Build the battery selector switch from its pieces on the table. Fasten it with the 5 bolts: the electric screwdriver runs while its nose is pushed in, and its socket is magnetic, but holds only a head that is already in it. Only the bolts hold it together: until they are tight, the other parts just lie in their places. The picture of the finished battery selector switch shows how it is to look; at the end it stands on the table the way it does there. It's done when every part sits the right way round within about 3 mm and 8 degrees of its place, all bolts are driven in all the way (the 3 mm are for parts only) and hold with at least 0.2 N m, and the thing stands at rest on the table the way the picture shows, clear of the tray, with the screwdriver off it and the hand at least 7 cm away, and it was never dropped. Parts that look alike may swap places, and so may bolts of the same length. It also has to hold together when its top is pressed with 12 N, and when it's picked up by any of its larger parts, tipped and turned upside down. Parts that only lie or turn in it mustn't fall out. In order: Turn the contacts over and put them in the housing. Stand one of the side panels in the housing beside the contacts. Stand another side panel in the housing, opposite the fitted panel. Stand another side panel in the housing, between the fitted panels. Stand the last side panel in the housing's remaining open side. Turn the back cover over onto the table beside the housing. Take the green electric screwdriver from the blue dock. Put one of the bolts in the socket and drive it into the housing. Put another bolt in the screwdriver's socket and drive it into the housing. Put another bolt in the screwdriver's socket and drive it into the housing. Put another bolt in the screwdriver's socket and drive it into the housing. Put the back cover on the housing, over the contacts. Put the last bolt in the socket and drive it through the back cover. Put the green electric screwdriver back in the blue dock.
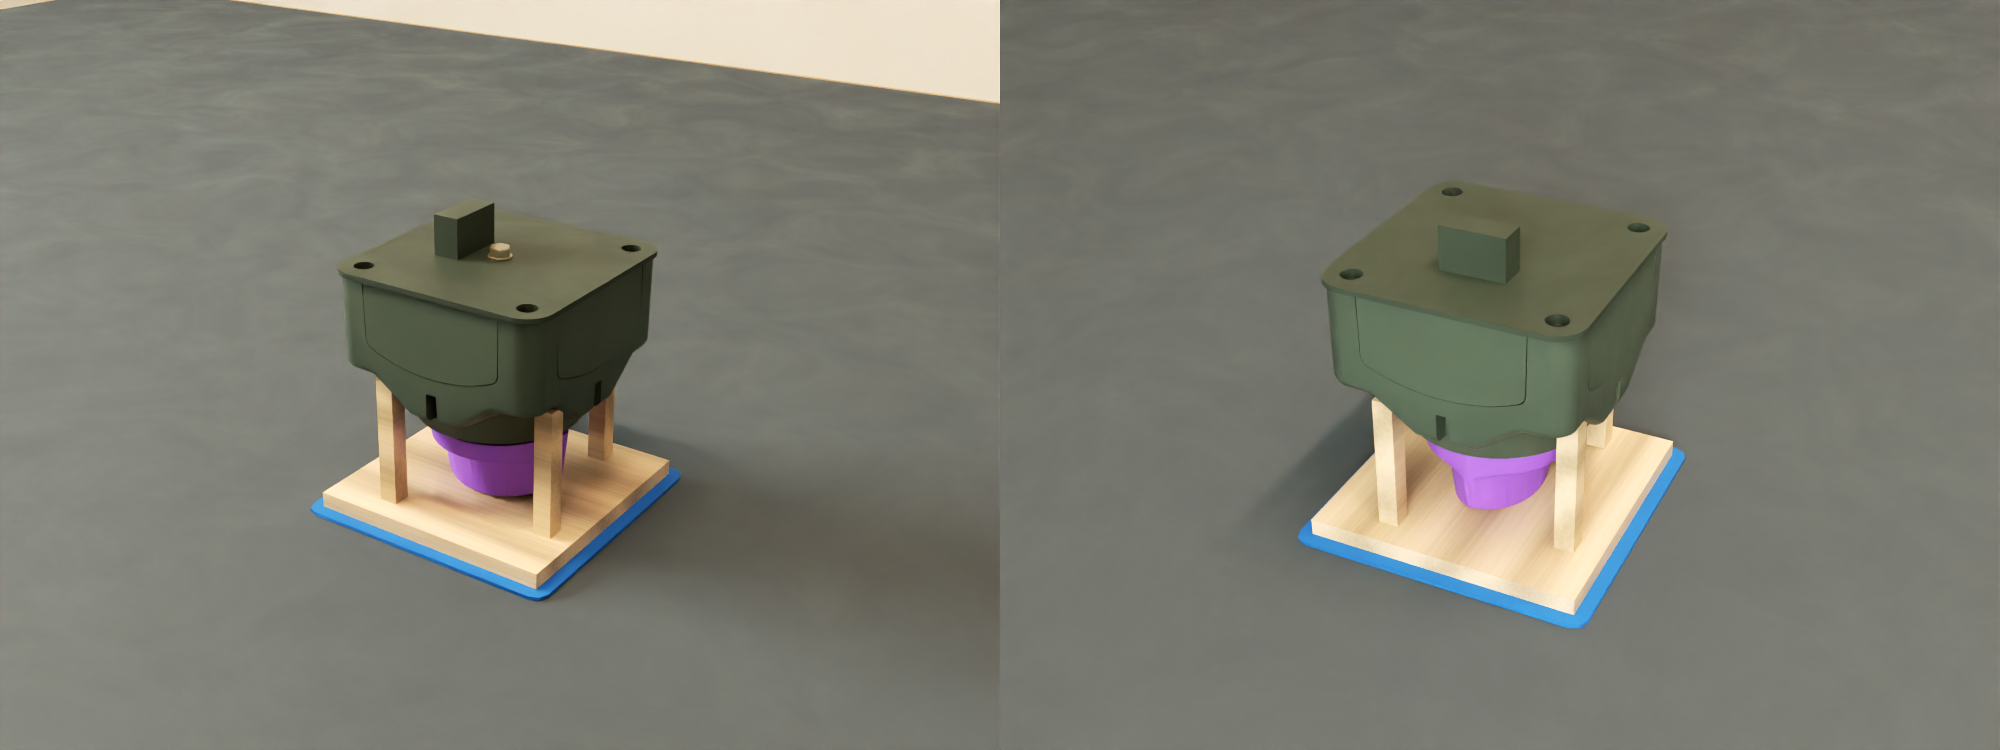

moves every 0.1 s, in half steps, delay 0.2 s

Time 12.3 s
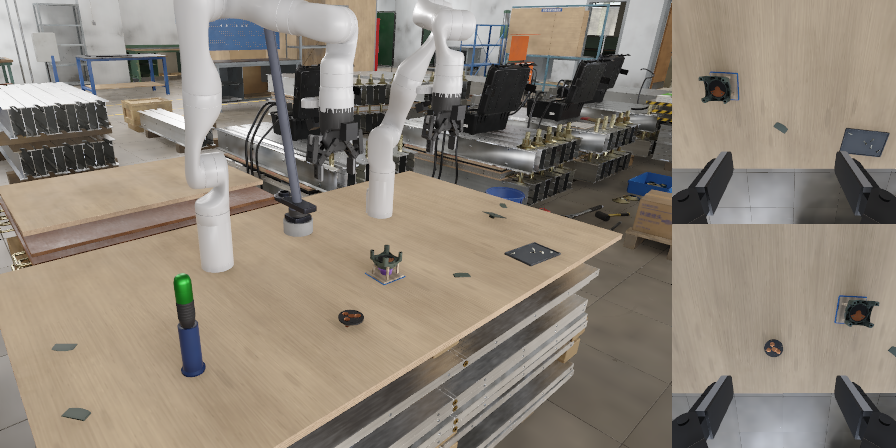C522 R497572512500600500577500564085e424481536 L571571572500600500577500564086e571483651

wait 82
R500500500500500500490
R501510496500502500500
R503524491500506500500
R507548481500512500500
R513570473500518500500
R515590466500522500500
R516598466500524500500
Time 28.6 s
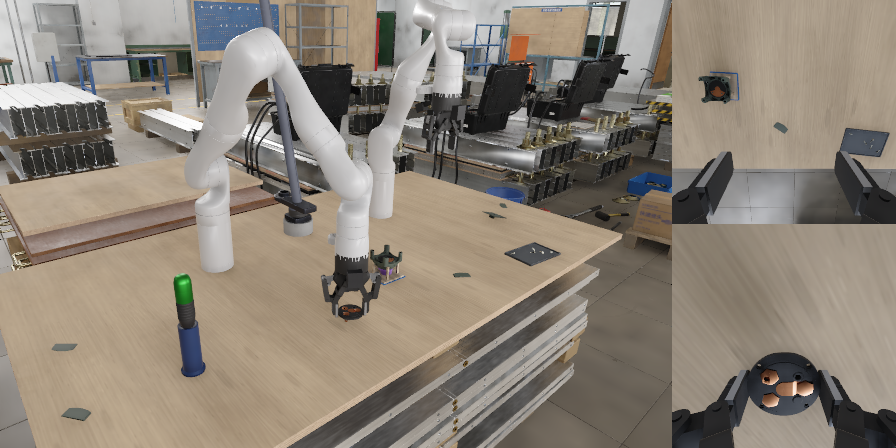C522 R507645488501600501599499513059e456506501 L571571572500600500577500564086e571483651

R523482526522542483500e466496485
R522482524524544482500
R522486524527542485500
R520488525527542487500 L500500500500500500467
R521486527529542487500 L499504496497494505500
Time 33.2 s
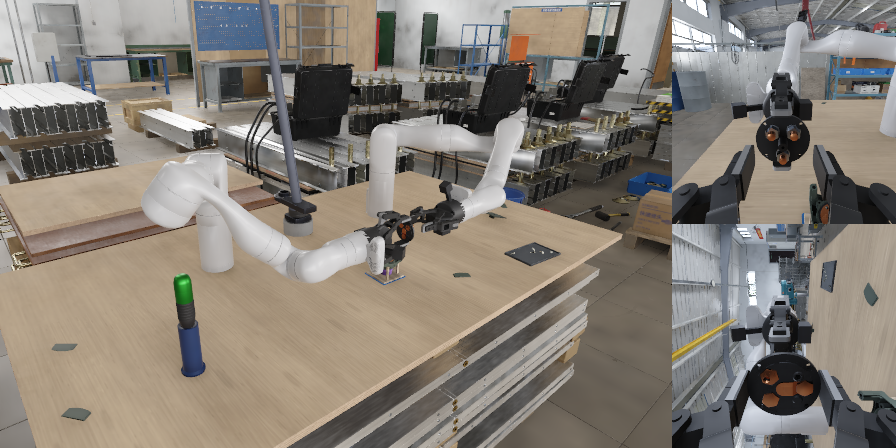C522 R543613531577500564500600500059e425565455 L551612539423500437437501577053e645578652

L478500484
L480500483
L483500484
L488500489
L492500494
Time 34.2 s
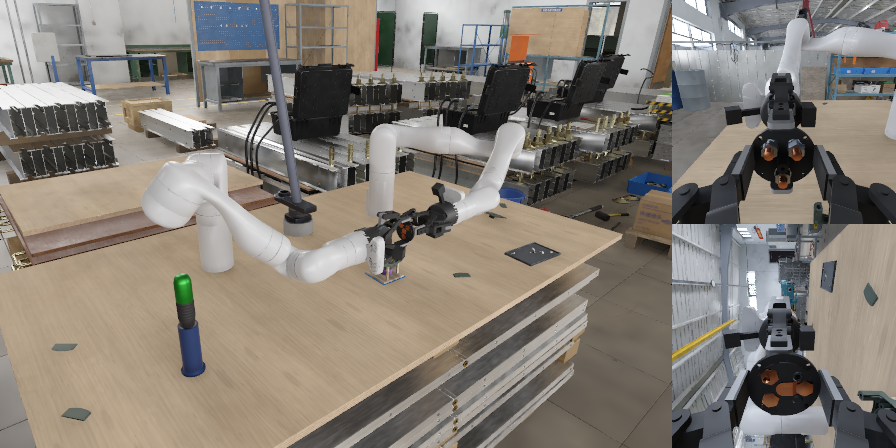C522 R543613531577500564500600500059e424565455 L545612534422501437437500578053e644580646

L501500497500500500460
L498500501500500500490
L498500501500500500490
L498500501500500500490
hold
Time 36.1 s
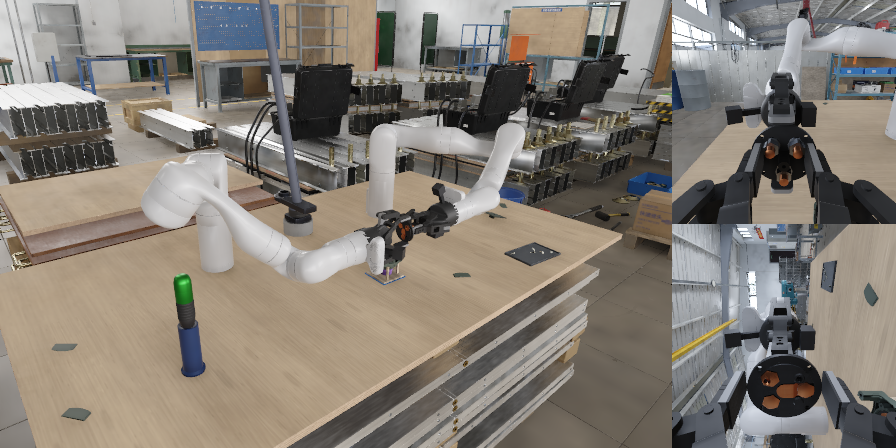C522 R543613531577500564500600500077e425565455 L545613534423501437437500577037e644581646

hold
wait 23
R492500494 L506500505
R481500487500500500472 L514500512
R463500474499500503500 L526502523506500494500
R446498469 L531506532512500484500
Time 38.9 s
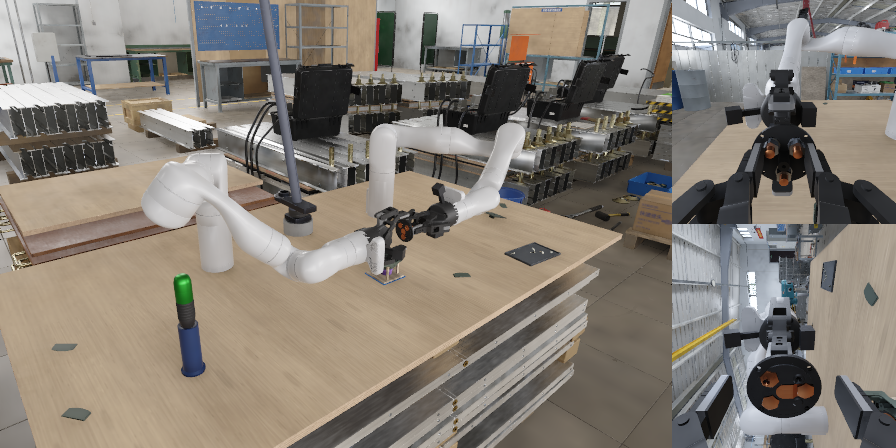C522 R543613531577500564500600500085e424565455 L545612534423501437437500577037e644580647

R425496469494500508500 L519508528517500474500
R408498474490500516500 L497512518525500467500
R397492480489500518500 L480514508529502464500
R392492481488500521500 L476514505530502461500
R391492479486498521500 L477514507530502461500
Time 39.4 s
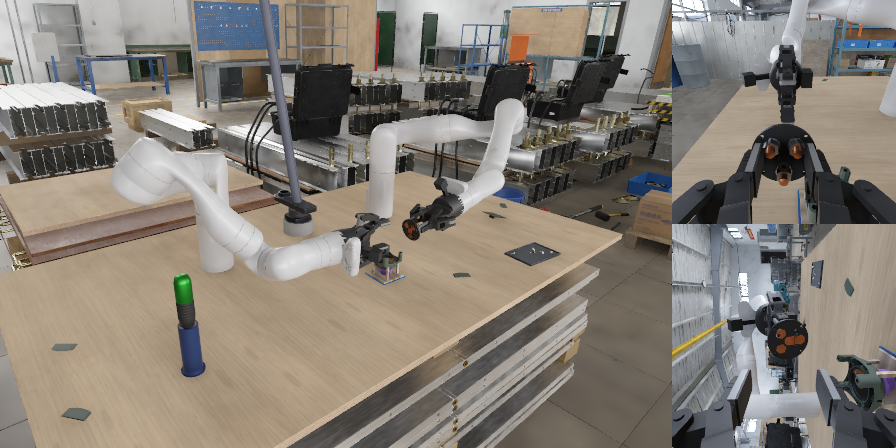C522 R527612523577508563494600495057e410552458 L550614540425522438437501577037e641557650

R392494475486498523500 L478512509527500460500
R394496470486500523500 L481512508528500462500
R396498463486500523500 L480512508527502464500
R398500456486498523500 L483508505525500465500
R402500453486498523500 L485508505523500468500
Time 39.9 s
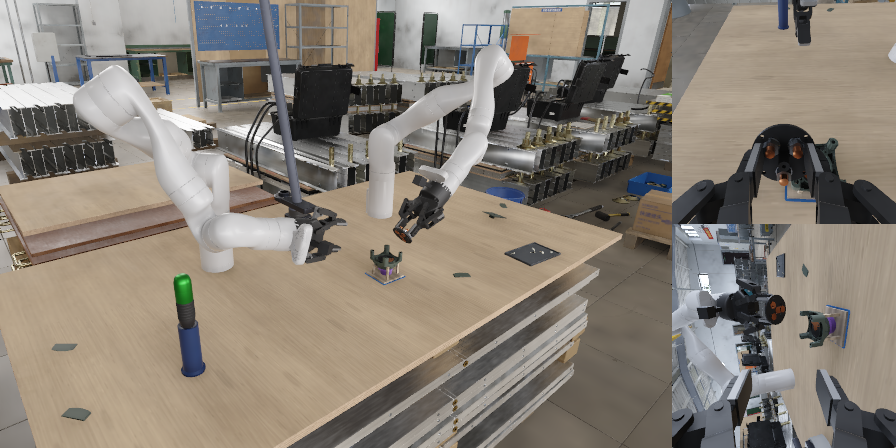C522 R498611517574530560475595484057e394522474 L544618542438561450438501578037e616516635

R401502451484498524500 L487508504522500470500
R399504445484500524500 L487508504521502473500
R402504440486500523500 L487506504519502473500
R408502439486500523500 L487506504519500473500
R410500438484500524500 L487508506519500475500
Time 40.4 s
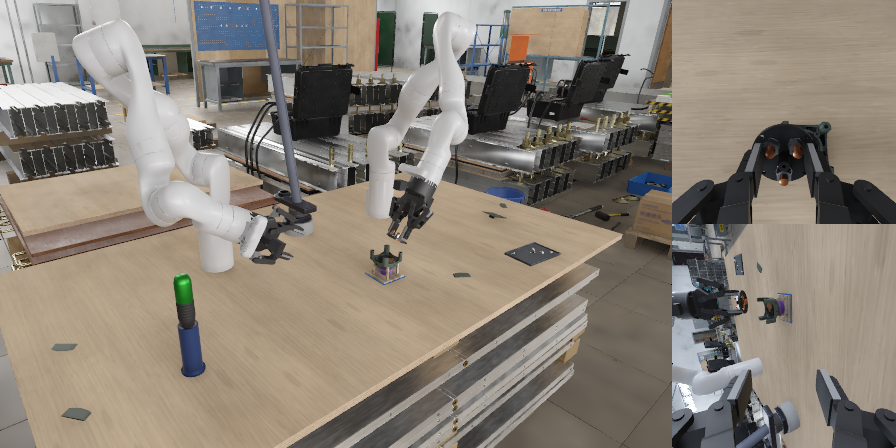C522 R471611504566552553456585472057e389504493 L540621544458584466438501579037e580495622

R408500439485500526500 L487508504519502475500
R404500440485500526500 L487510504521502473500
R402500440484502524500 L485510507522500470500
R401502439484502524500 L483516507523500468500
R403504436484500524500 L481524508525502467500
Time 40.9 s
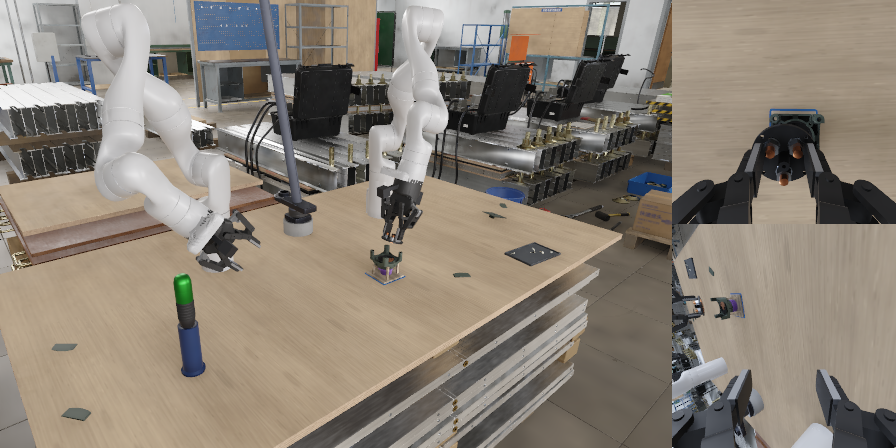C522 R447611488554572544439569462057e390496504 L536622545477596482439501580037e556491615

R406504433484500524500 L485528507521502474500
R410504432484502524500 L495528504510500486500
R413504431484502524500 L501522502503500495500
R415504428484502522500
R414506426484502522500
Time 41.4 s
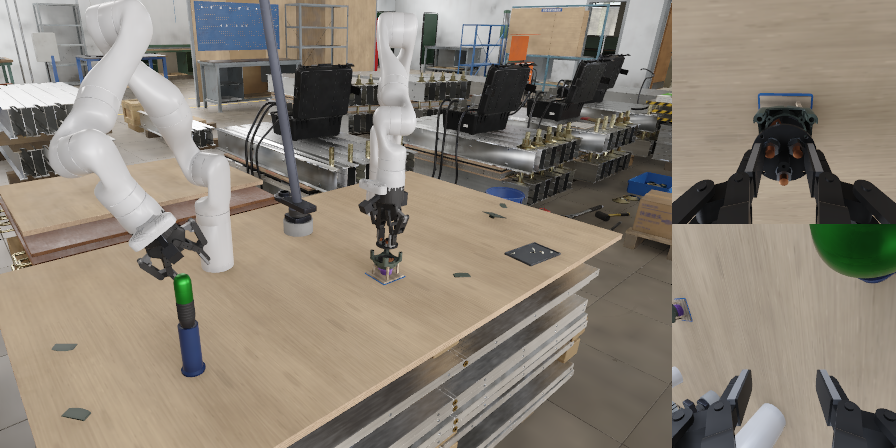C522 R422612471538587532426549455057e390494507 L533627546499600499440501580037e539495605

R416510426484504524500 L500500500e494500500
R423512421484504524500
R427514414484502522500
R432516410484502522500
R434520409484502522500e496524466
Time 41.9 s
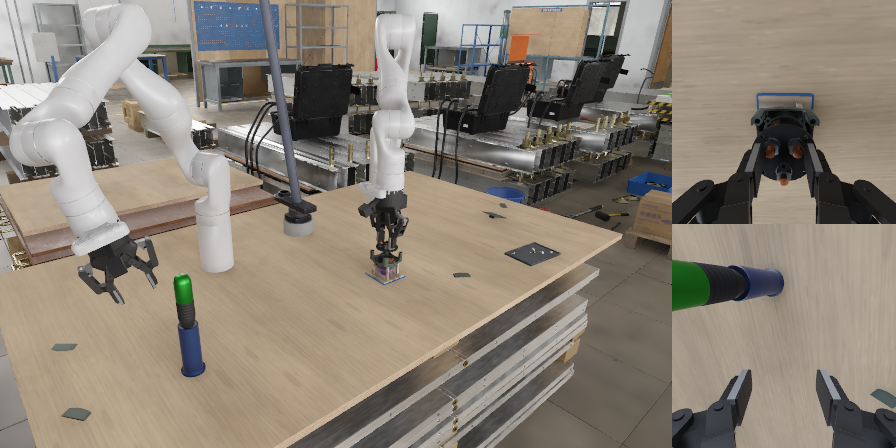C522 R399614451521596518416527452057e390496504 L533628546500600499440501580037e538496605

R442520413483502520500
R448518420484502517500
R463514436488502514500
R478510457492500509500
R491508478495500506500
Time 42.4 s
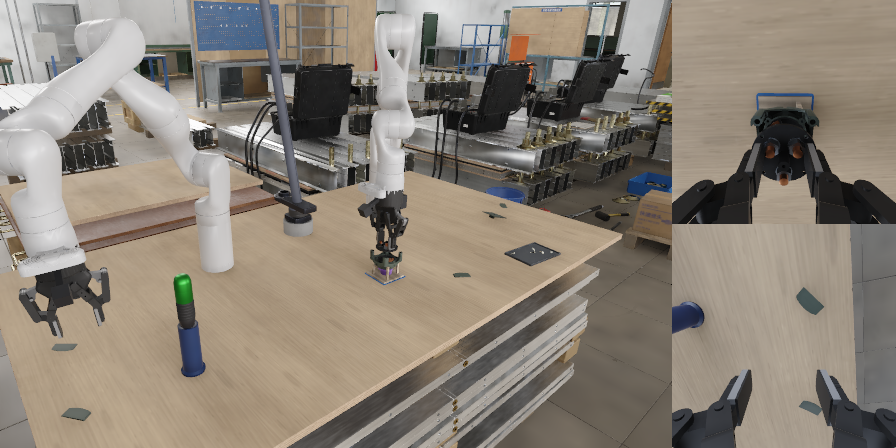C522 R383618428504600504413506452057e389503494 L533628546500600499440501580037e538496605

R497504490
hold
R500500500
hold
hold
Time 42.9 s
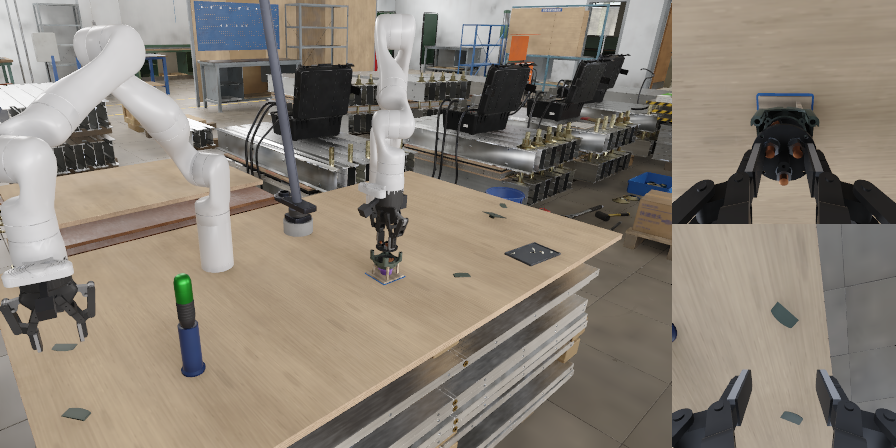C522 R380620422500600500412500452057e390505492 L533628546500600499440501580037e538496605

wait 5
L500502500
L500506500
L498514501
L498518501
L499520503
L500520500
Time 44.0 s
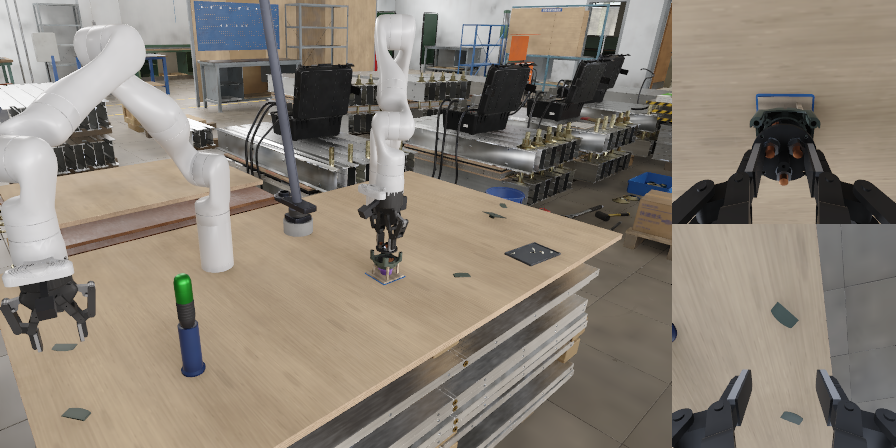C522 R380620422500600500412500452057e390505492 L533630546500600499440501580037e538496604

L502518499
L502514499
L502510499
L500508500
L500506500
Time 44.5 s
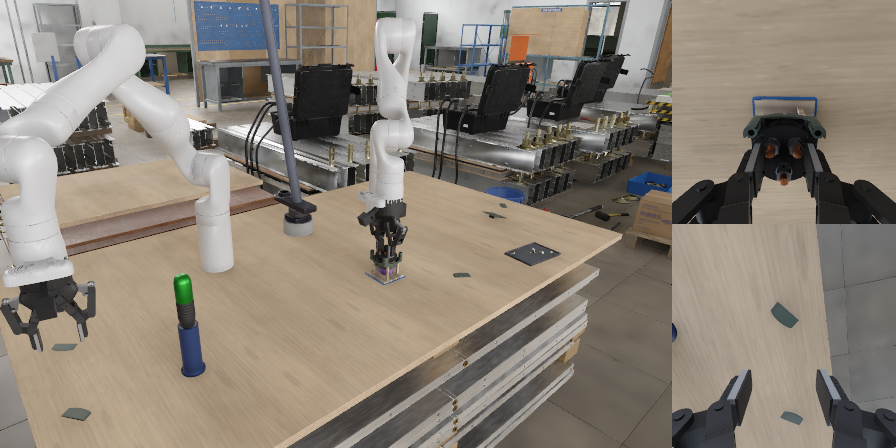C522 R380620422500600500412500452057e390505492 L533635546500600499440501580037e538498601

L500506500
hold
L502504499
hold
L501504502
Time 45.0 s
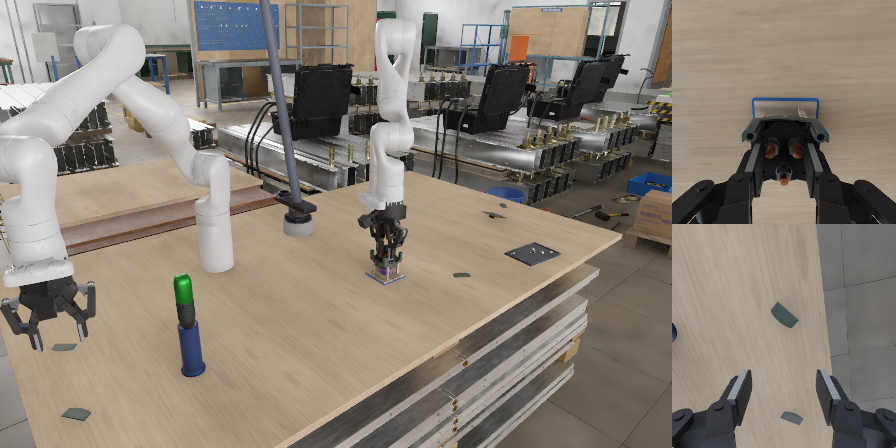C522 R380620422500600500412500452057e390505492 L533636546500600499440501580037e538499600

hold
L499504503
hold
L500502500
L499504498
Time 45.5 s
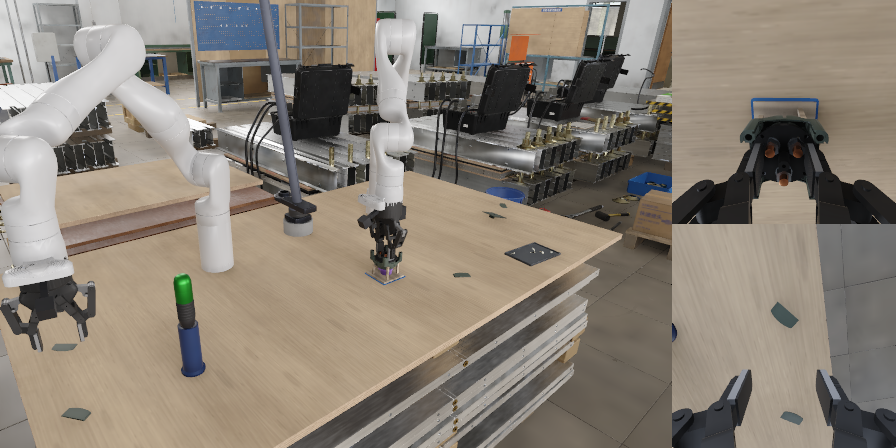C522 R380620422500600500412500452057e390505492 L533637546500600499440501580037e538499600

hold
L500506500
hold
hold
hold
hold
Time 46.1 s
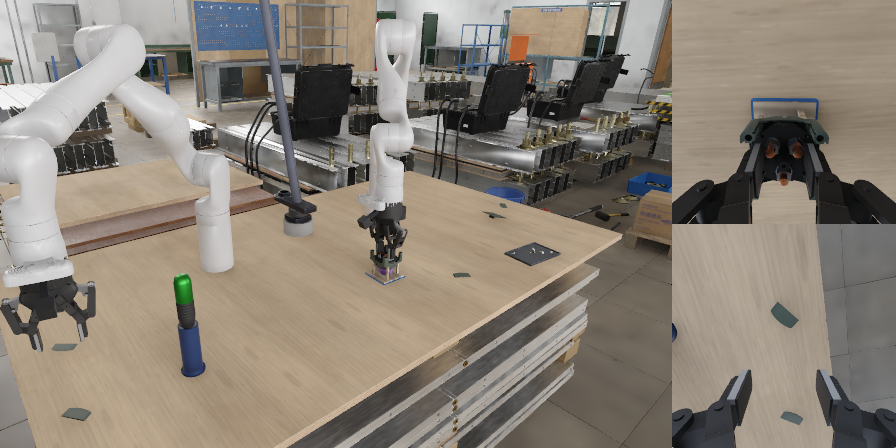C522 R380620422500600500412500452057e390505492 L533637546500600499440501580037e538499600

hold
L500502500
L500500500
L502500499
hold
hold
L503502501
hold
L499502503
L498502501
hold
L497504499
L499504498
L500504500
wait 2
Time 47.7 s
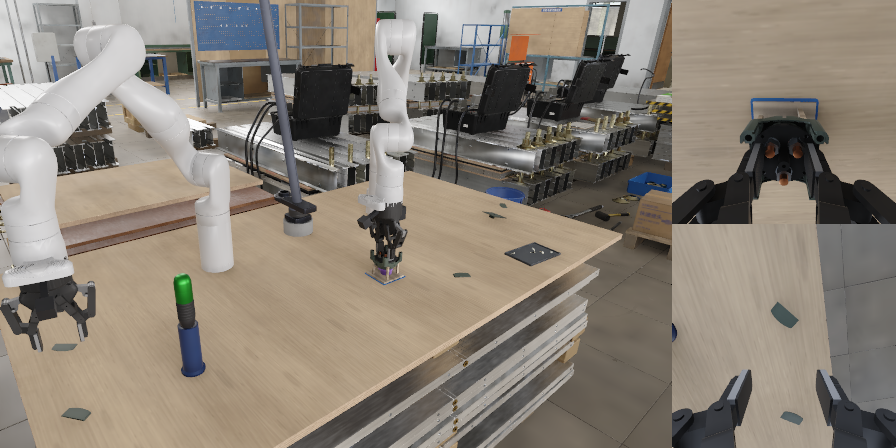C522 R380620422500600500412500452057e390505492 L533637546500600499440501580037e538499600

hold
hold
L500504500500502500515
L500504500500502500507
L500504500500500500500
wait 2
L500498500
L500494500
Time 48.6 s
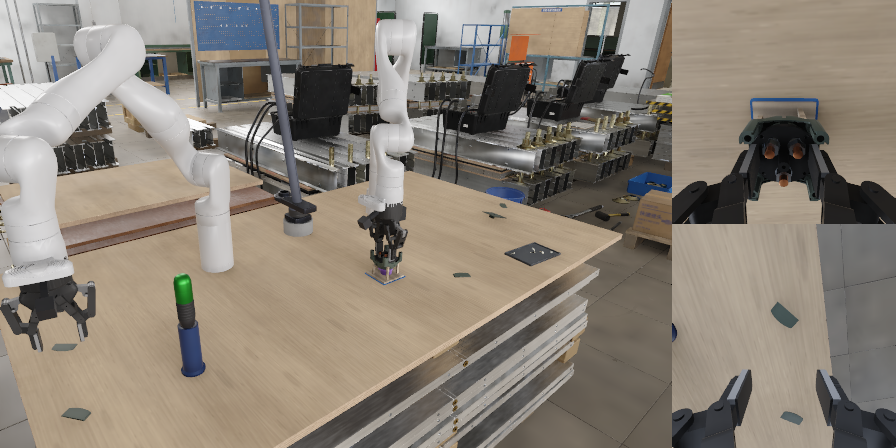C522 R380620422500600500412500452057e390505492 L533637546500600499440501580044e538499600

hold
L499496498
hold
hold
hold
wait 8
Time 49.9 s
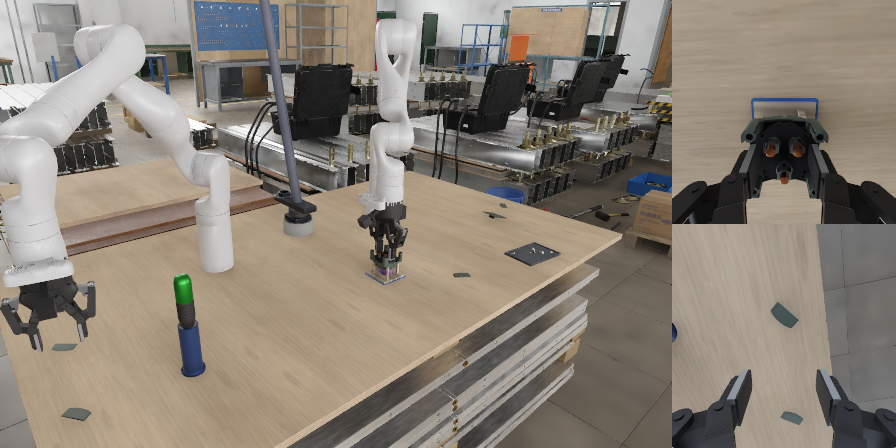C522 R380620422500600500412500452057e390505492 L533636546500600499440501580044e538499600

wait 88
R500502500
R501506497500506500500
R503516495500514500500
R504528492500524500500
R506538492500534500500
R508546491500542500500
R511548488500544500500
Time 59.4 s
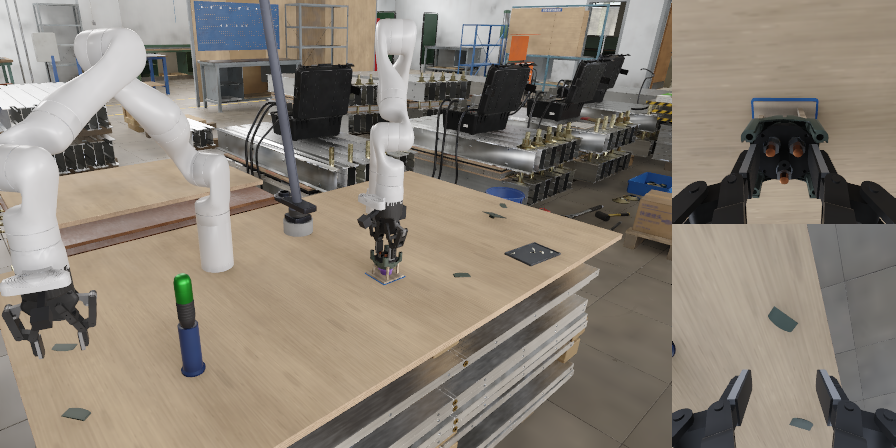C522 R380624421500600500407500464057e391506490 L533636546500600499440501580044e538499600

R507550489500544500500
R508548487498542501500
R508546487498542501500
R509540489500536500500
R504528492500526500500
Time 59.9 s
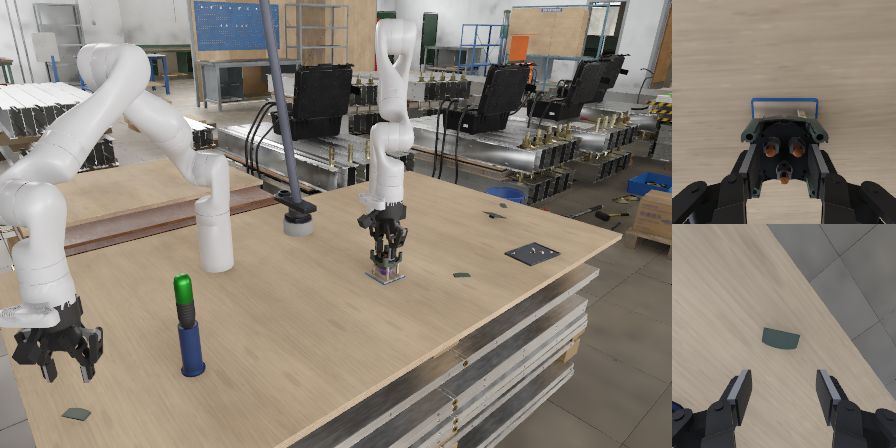C522 R383637418500600500400500504057e395512482 L533636546500600499440501580044e538499600

R503518495500516500500
R503506495498508501500
hold
R500500500500500500500
hold
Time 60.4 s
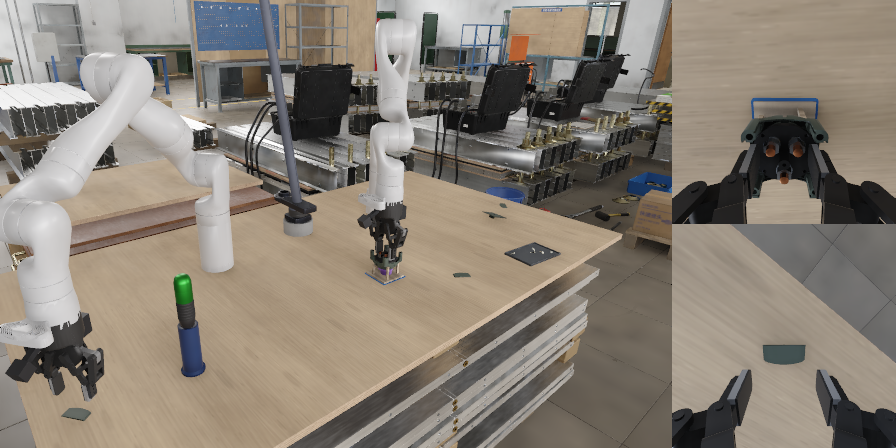C522 R384643416500600500402500522057e397516478 L533636546500600499440501580044e538499600

hold
R500500500
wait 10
R500506500
R498516501
R499530503
R501538502
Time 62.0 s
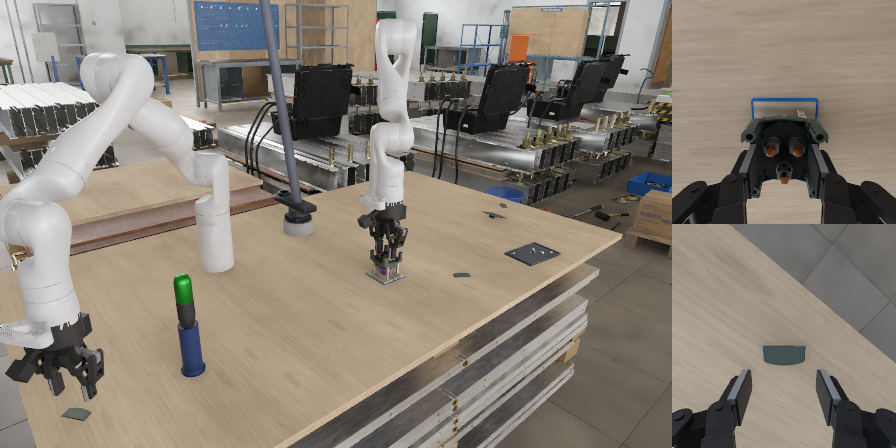C522 R384643416500600500402500522057e397516478 L533636546500600499440501580044e538499600

R502538499
R502530499
R500518500
hold
hold
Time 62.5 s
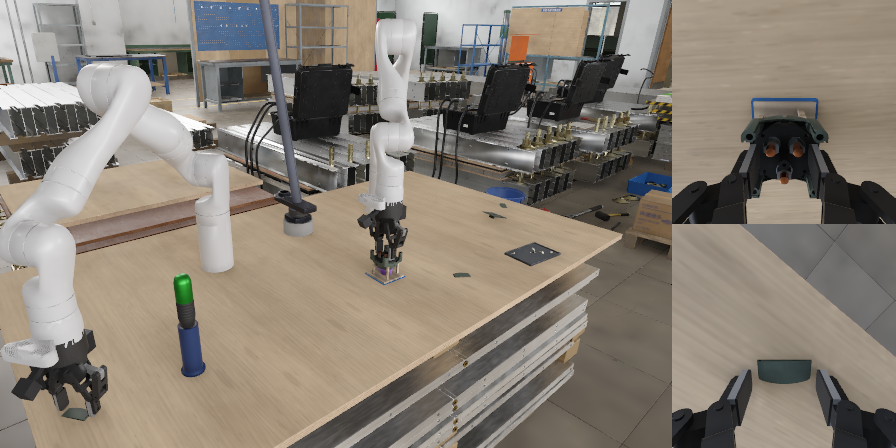C522 R384652416500600500402500522057e397521475 L533636546500600499440501580044e538499600

R500500500500500500460
R500500500500500500460
R500500500500500500460
R500500500500500500460
R501504502500500500490
R501504502500500500490
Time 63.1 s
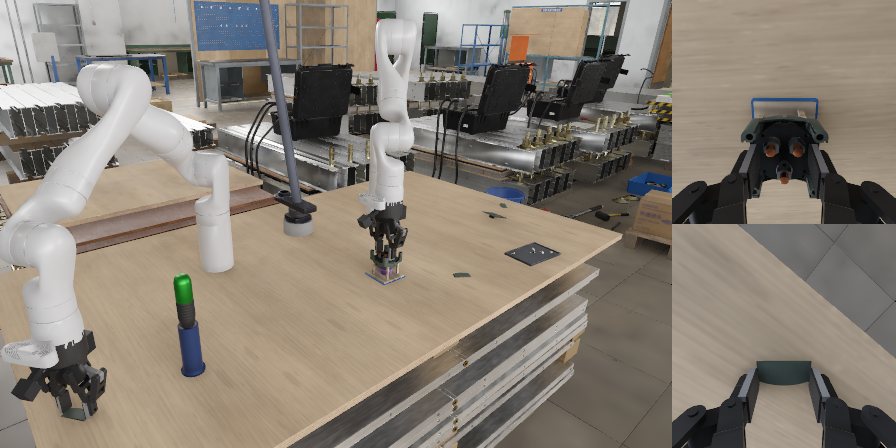C522 R384652416500600500402500522044e397521475 L533636546500600499440501580044e538499600

R501504502500500500490
R501504502500500500490
hold
hold
hold
hold
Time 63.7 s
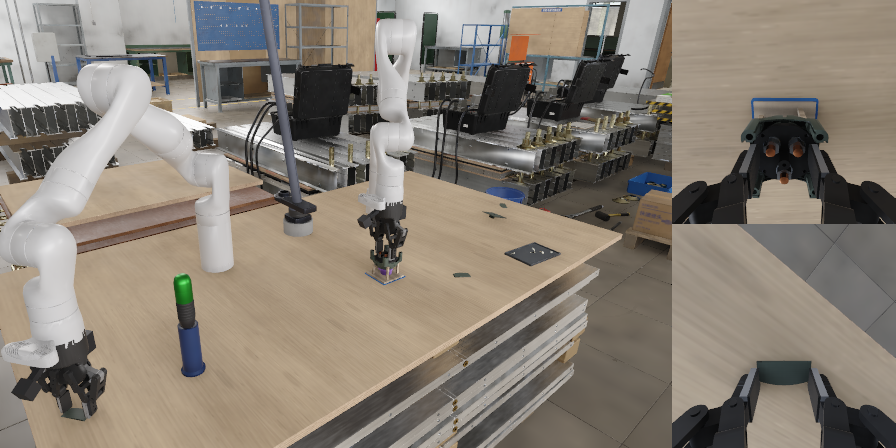C522 R384652416500600499402500522043e397521475 L533636546500600499440501580044e538499600

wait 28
R501494502
R501480502
R502456506500498500500
R503440516501494497500
R502452547505484494500
R500472582506474492500
R501486604505468490500
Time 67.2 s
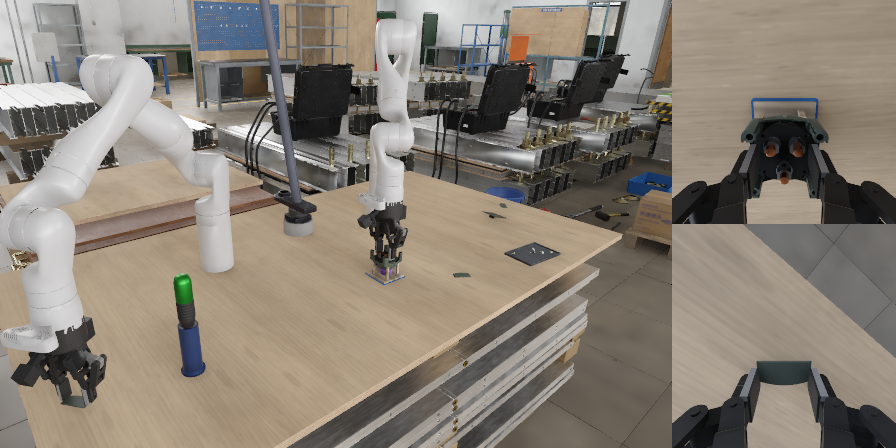C522 R384644418500600500402501520043e397516479 L533636546500600499440501580044e538499600

R506488605505464490500
R510490606507462487500
R517492608508460485500
R527490607505458484500
R538486601505456484500
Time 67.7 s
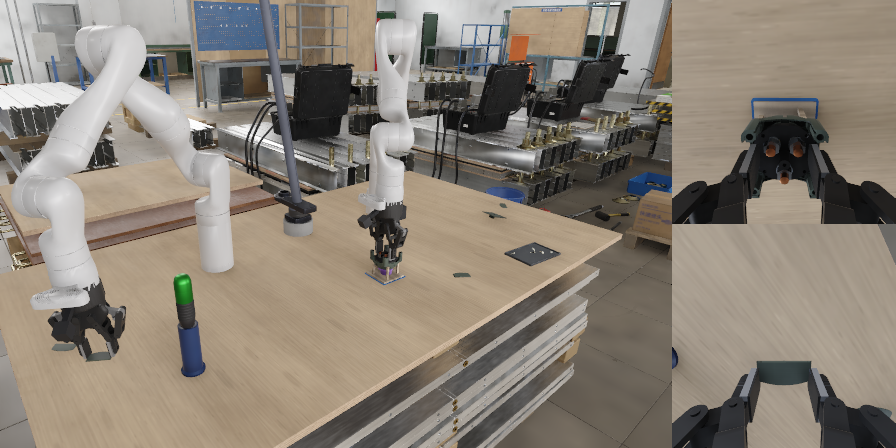C522 R385639443508600506401508490043e389504493 L533636546500600499440501580044e538499600

R547486596505454482500
R554486592502454480500 L500498500
R562488585502454479500 L500490500
R570488577501454477500 L500476500500500500470
R573488572501454477500 L497456499498496501500
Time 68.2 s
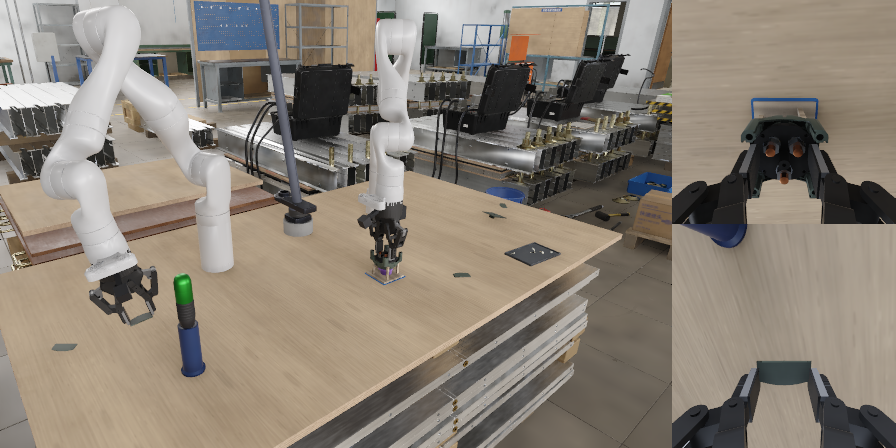C522 R395636470518597515416524452043e384496506 L533636546500600499440501580044e538499600

R574488569499454475500e479496521 L494442495497490503500
R575488567496454474500 L486448488495476510500
R576490569496456474500 L478470482493460517500
R578492568495456472500 L472486477491452519500
R582490567494456473500 L471488475492452521500
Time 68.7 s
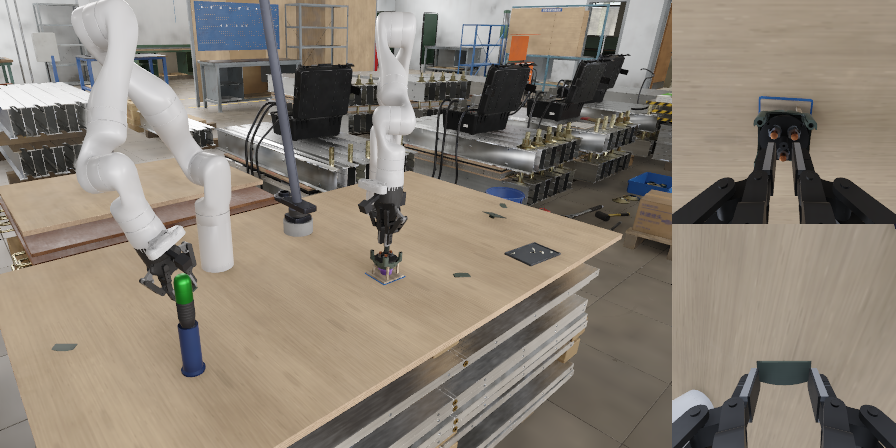C522 R414633490530592525450537422043e380494513 L531625545497600496433501575014e539494607

R582488562493458471500 L471486475493452523500
R587488557493458471500 L472486477493452525500
R591488551490460469500 L470484478496454526500
R595488548490460468500 L474484477498454526500
R598490539488462468500 L473484475498454528500e508496506
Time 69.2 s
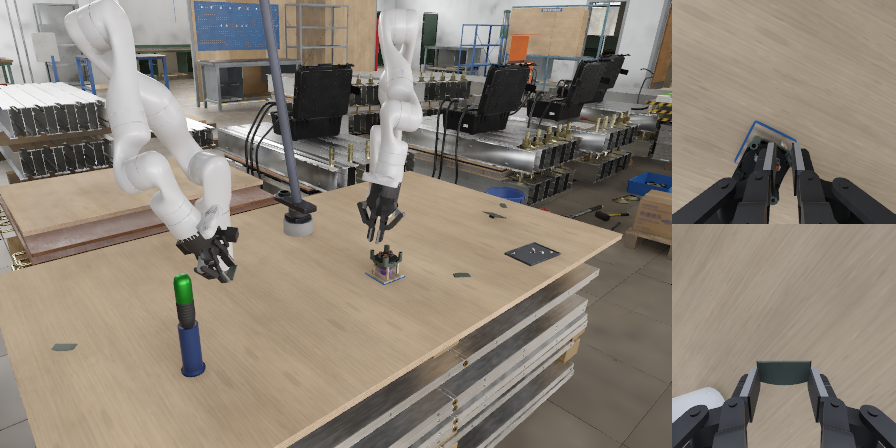C522 R435630507540585534495539408043e376496513 L523621539481597484409489539014e541492610

R603490529488464468500 L472488477501456529500
R608488517489466470500 L474486477501456529500
R611488505489470470500 L470486478501456531500
R611490495489472472500 L471486480504458532500
R610490489489474472500 L474484479506460534500
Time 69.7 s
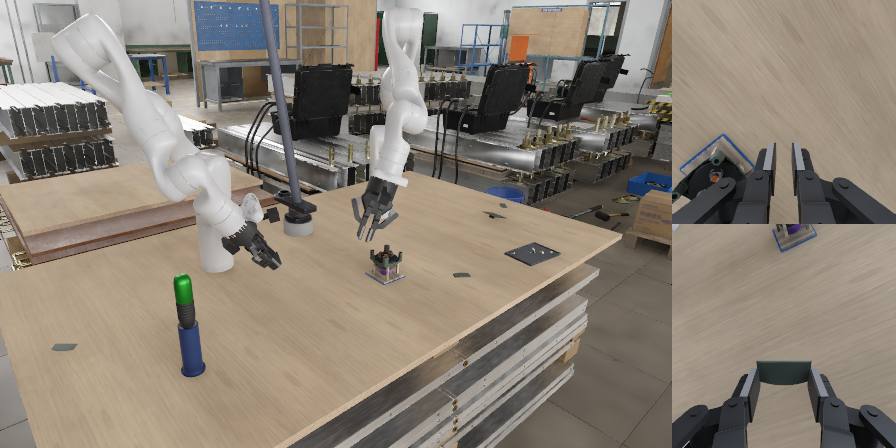C522 R462627517549577541537525410043e375505499 L516617532467590472406465499014e544492611

R603490487490478474500 L474486477506460534500
R593490488489482478500 L471486475507460536500
R570494489493486483500 L468496472508466533500
R546498492495492489500 L467508468507472529500
R522502495 L467520475504482520500
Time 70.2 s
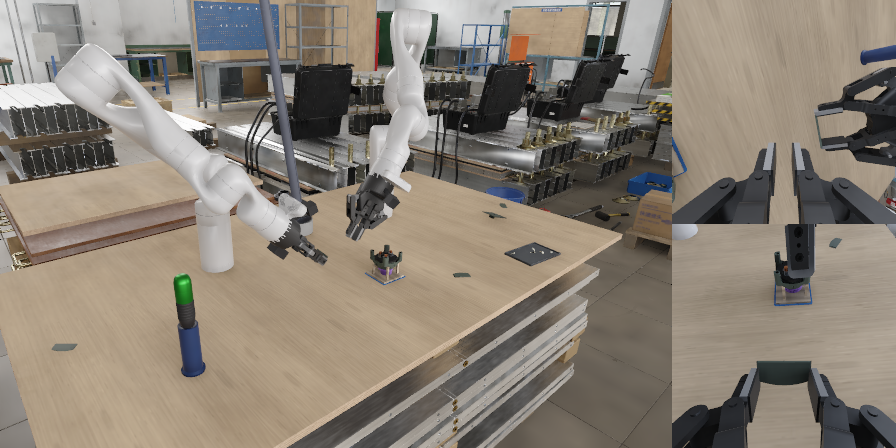C522 R489624516556569547561505421043e385518481 L508613526454580461428441464014e550493610

R508500500499500498500 L478522482
L486516490
hold
hold
hold
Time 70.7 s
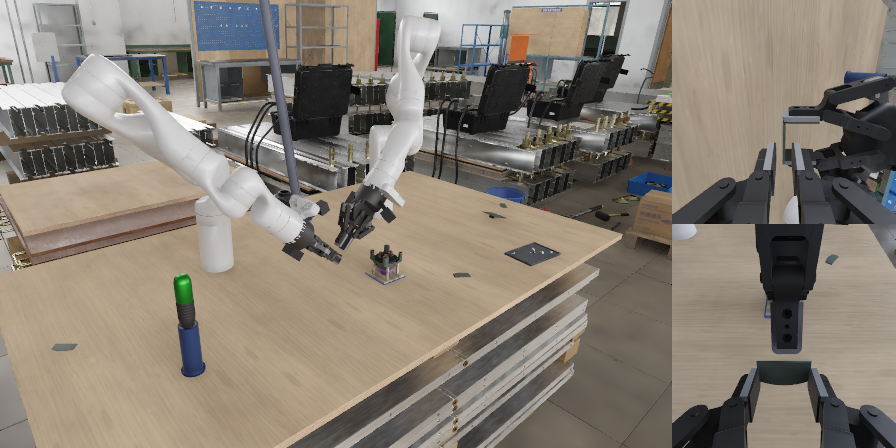C522 R495624515557567547564500423043e388521477 L502617520448574457443433452014e554498603

hold
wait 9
L495506497
L492514496
L488518495
L489516493
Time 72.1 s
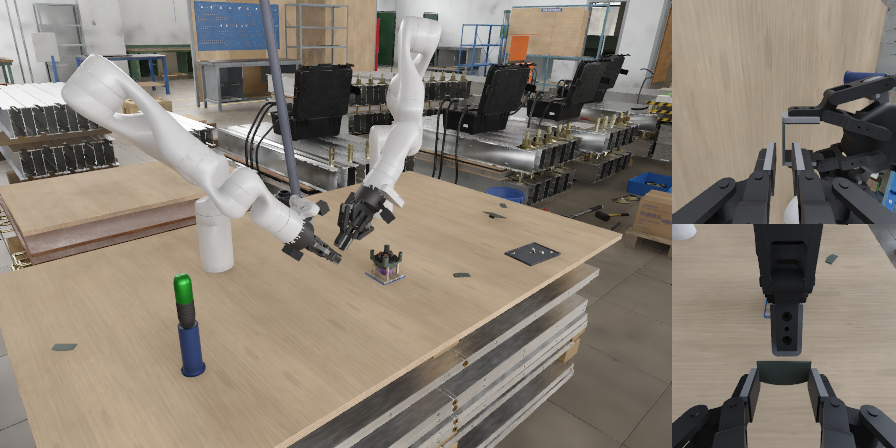C522 R495624515557567547564500423043e388521477 L502618519448574457443433453014e555498603

L492510496
hold
hold
L500500500500500500494
hold
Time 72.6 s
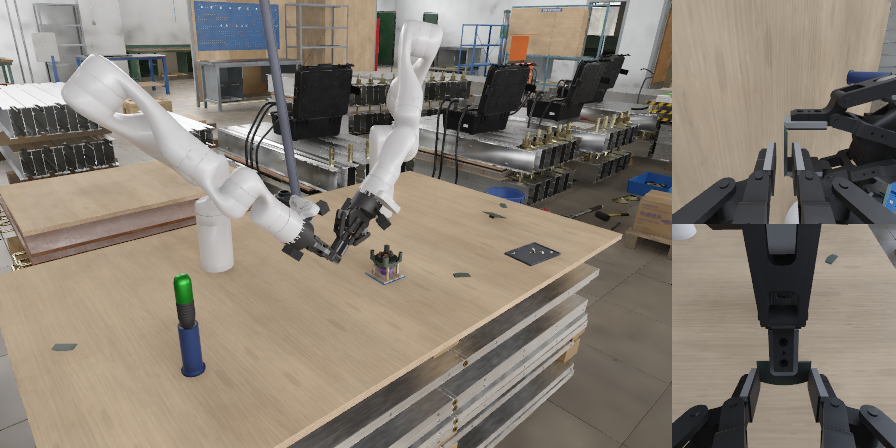C522 R495624515557567547564500423043e388521477 L499621518448574457443433453014e555501600

hold
hold
hold
L500500500500500500494
hold
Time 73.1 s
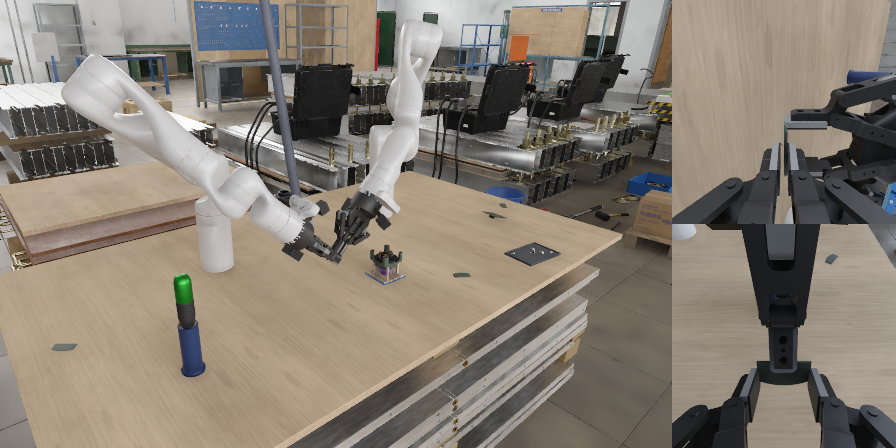C522 R495624515557567547564500423043e388521477 L499621518448574457443433453006e555501600

hold
R499500498
hold
hold
hold
hold
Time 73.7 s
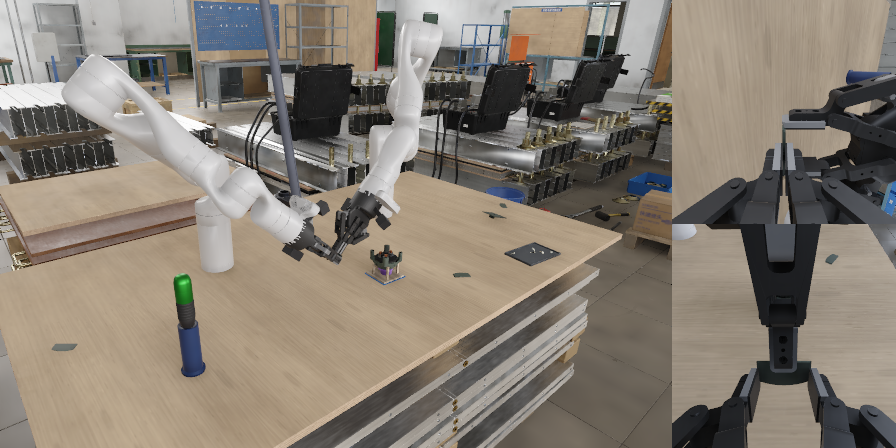C522 R495624515557567547564500423043e388521477 L499621518448574457443433453002e555501600

hold
R499500498500500500529
hold
hold
hold
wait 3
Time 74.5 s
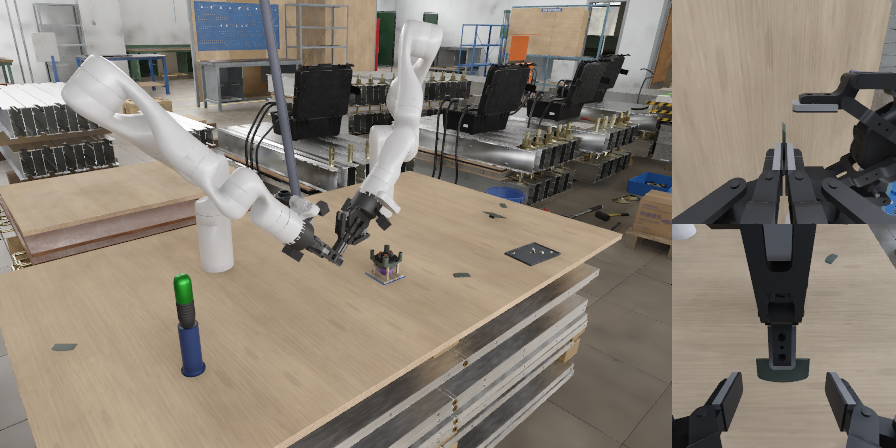C522 R495624515557567547564500423072e388521477 L500621519448574457443433453002e555501600

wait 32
R500498500 L502498499
R494490495 L505492503
R484482488500500500485 L511484507
R464476478496498499500 L521482519505500494500e469476528
R445474471494496500500 L531484526508500487500
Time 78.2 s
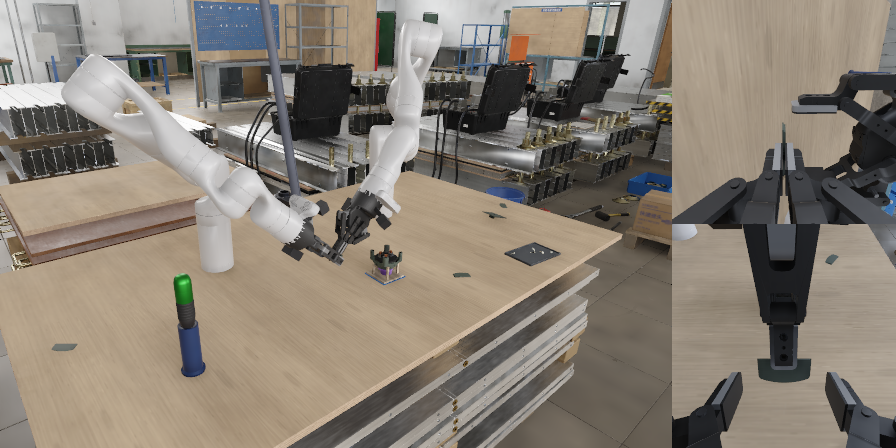C522 R495624515557567548564500423072e387521477 L500621519448574457443433453002e555500600

R424486465489492504500 L534490529513502481500
R409502463483488505500 L538500528518502478500
R398510463479486507500 L538504528519502475500
R394512462479484507500 L537506530521502473500
R394516464479484507500 L540510534522502470500
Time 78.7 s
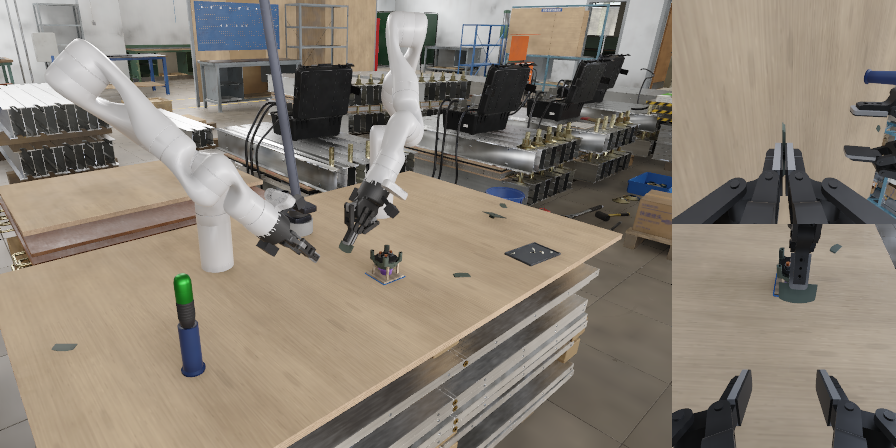C522 R478619506554572544568494427057e375514488 L507617525457583464436444448002e544494607

R394520464480484508500 L544512539525504467500
R393518464480482508500 L549512543526504463500
R391516461480482510500 L552516545530502461500
R391516459480482510500 L550524541527502464500
R393516458480482510500 L544532532522502470500
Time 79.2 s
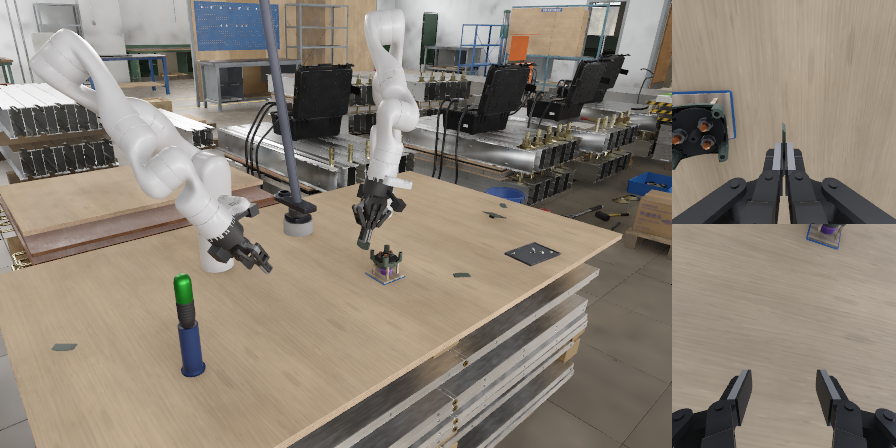C522 R451623496544582536578485439057e362511501 L518619535480596483423474441002e529493609

R392514462480482510500 L527534519515502481500
R394514462481480512500 L511530507
R394516464481480512500 L501518502
R393520464483482512500
R393520464483482512500
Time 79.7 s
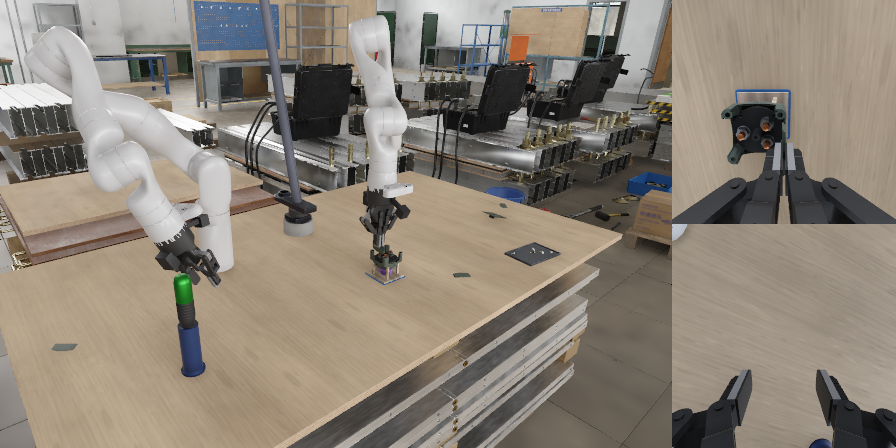C522 R422627485532591526588481456057e353510512 L527627542500600500420500440002e520499604

R392520462483480512500
R391520461483480514500
R391520459485480513500
R393518458485480513500
R391516461486480515500
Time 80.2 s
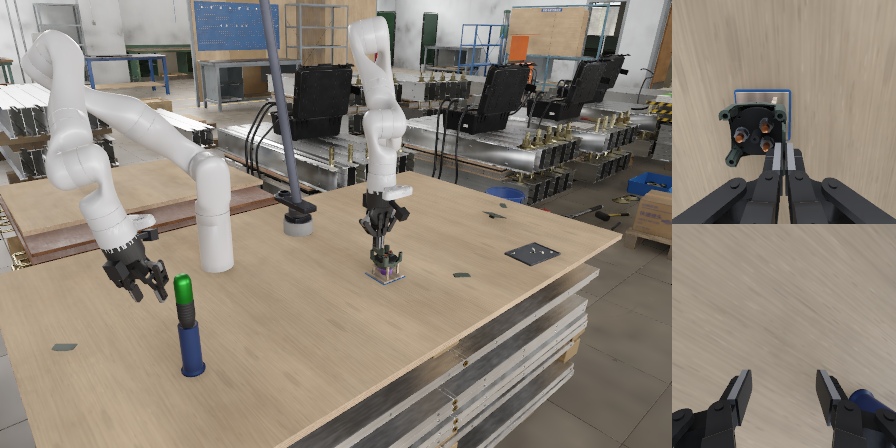C522 R397631476521596517595484473057e346512520 L527628542500600500420500440002e520499603

R394514462486480515500
R394514462486480515500
R403518465488482514500
R417522467490484514500
R447526479492488509500
